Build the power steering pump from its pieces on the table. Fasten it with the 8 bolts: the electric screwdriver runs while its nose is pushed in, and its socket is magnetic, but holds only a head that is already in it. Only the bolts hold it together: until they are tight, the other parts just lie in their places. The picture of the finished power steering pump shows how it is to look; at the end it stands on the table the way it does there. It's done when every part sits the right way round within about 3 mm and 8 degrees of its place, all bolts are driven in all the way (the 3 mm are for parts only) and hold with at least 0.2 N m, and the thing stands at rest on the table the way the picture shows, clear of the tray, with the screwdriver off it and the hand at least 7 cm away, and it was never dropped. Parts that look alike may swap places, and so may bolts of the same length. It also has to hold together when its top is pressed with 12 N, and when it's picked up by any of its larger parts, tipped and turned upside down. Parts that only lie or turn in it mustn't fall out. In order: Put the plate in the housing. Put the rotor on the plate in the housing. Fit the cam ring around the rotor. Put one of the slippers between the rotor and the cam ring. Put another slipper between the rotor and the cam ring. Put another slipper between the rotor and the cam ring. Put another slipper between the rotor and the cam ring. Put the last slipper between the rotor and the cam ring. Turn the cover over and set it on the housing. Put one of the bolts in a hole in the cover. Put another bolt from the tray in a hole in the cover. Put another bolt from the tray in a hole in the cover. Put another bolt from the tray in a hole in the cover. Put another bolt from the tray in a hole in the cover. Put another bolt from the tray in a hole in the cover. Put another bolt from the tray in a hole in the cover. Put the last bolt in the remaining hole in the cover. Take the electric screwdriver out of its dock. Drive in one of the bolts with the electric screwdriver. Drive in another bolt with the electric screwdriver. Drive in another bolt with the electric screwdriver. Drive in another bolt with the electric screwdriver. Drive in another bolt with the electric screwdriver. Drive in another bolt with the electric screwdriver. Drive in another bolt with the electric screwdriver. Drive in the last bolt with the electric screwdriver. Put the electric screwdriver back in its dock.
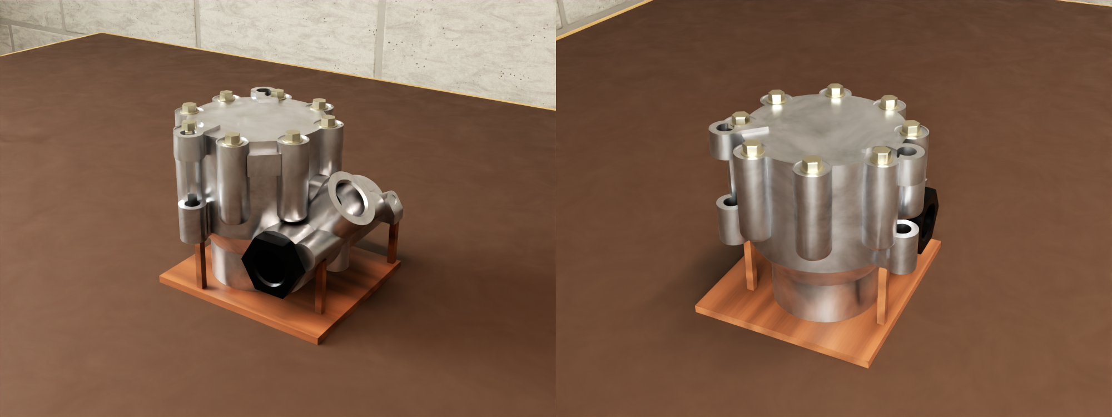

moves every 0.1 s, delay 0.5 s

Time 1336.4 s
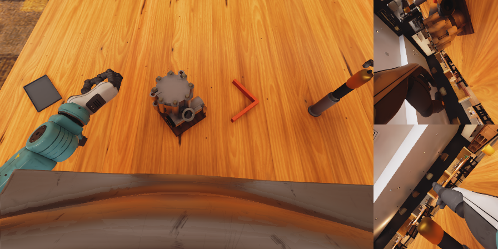C566 R629601337415487552552497585000t565595579i523580605m504584611e607597243 L445602335469522592407513466008t518470607i518436608m507457574e395590224 E503566

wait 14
R499500499
R497500499
R495500498
R491500497
R487500496
R484500496
R484500496
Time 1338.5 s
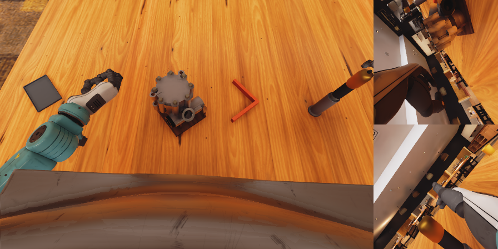C566 R629601337415487551552497585000t565595579i523580605m504584611e606597243 L445602335469522592407513466008t518470607i518436608m507457574e395590224 E503566

R484500496
R485501496
R485500496
R487500496
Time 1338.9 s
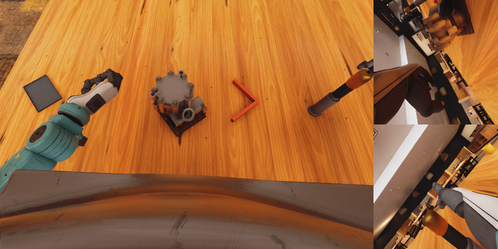C566 R624601336415487552552497585000t565595579i523580605m504584611e604599240 L444602335469522592407513466008t518470607i518436608m507457574e395590224 E503566

R490500497
R493500498
hold
R499500500
